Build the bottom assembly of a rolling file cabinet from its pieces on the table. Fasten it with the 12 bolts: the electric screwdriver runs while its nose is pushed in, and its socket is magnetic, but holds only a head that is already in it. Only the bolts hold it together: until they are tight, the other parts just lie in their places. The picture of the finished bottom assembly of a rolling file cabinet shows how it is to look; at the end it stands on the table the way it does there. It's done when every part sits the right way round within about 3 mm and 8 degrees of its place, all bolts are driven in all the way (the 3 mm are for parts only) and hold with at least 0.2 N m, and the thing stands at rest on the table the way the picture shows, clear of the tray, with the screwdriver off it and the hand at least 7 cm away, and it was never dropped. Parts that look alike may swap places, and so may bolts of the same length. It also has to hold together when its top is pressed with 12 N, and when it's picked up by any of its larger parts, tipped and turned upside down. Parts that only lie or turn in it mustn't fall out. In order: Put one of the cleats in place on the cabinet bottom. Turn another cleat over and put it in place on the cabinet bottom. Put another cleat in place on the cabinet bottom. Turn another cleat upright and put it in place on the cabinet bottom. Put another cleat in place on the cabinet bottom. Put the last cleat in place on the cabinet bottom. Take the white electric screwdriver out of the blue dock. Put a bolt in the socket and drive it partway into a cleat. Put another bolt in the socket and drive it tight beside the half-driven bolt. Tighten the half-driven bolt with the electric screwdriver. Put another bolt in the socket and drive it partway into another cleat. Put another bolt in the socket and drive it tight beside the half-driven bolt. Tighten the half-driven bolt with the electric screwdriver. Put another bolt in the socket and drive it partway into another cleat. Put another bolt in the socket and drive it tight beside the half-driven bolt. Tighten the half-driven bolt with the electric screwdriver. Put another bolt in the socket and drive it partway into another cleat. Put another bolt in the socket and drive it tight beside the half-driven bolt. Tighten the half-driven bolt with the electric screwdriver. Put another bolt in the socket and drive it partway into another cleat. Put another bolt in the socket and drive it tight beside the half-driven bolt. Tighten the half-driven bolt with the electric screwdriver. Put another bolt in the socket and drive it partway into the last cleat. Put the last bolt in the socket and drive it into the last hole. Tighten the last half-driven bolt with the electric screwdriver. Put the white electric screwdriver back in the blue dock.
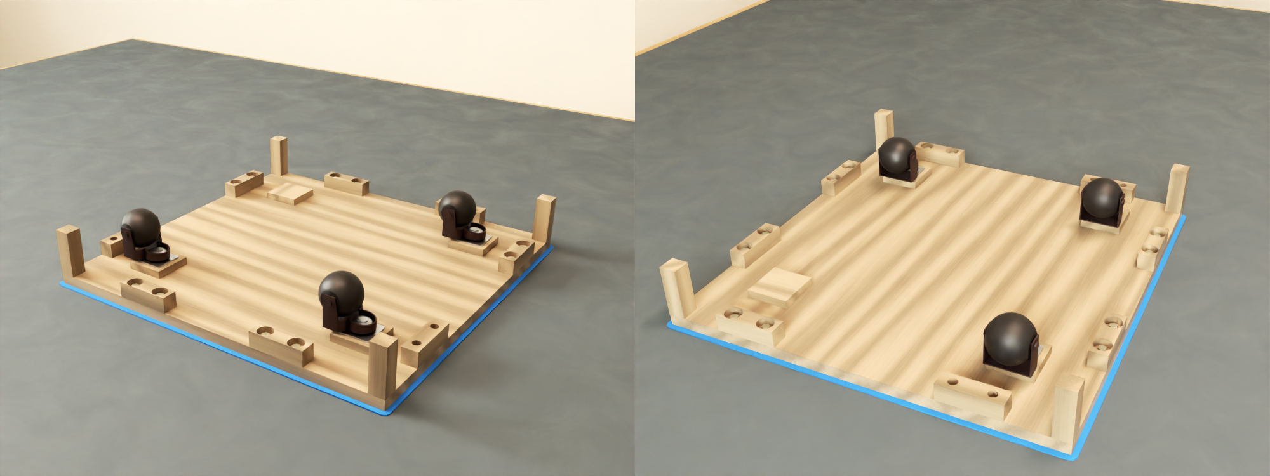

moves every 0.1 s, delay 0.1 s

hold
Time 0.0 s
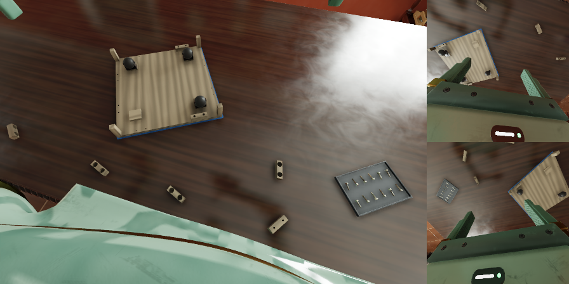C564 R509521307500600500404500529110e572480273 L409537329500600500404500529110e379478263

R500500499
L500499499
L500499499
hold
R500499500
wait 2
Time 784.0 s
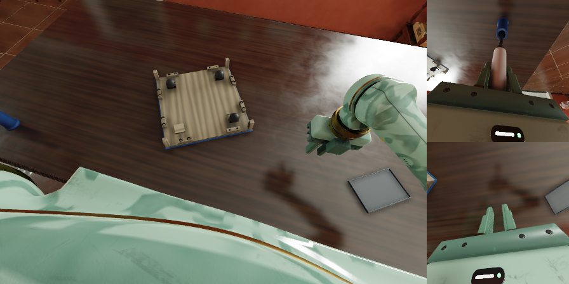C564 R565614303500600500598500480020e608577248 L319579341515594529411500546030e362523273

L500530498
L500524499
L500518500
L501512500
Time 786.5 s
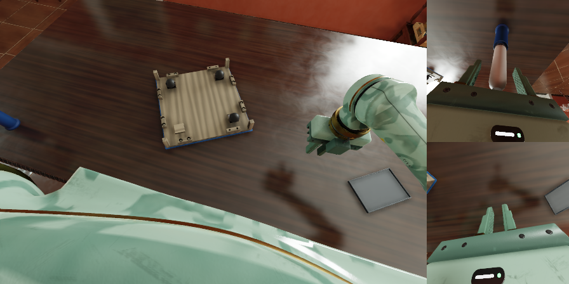C564 R565614303500600500598500480020e608577248 L319594340515594529411500546070e362527275

L500459500
L499462501
L499472501
L500483500
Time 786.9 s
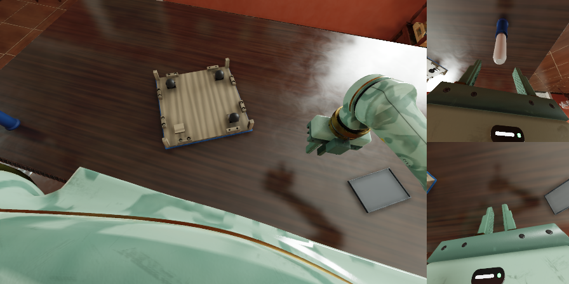C564 R565614303500600500598500480020e608577248 L319578340515595529411500546070e361523273

L500492500
hold
hold
hold
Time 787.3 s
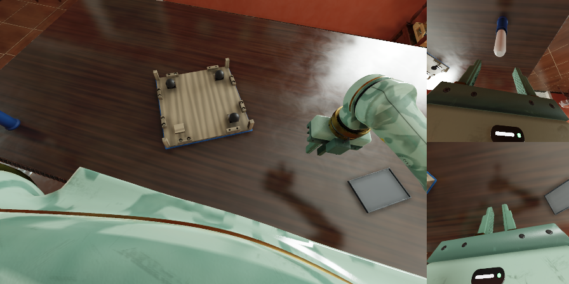C564 R565614303500600500598500480020e608577248 L318573340515594529411500546070e362523273

hold
hold
hold
hold
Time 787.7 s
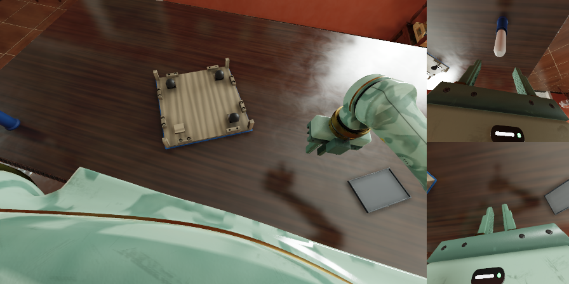C564 R565614303500600500598500480020e608577248 L318573340515594529411500546070e362523273

hold
hold
hold
hold
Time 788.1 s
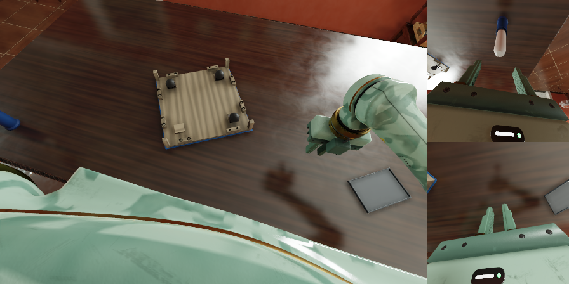C564 R565614303500600500598500480020e608577248 L318573341515594529411500546070e362523273

done
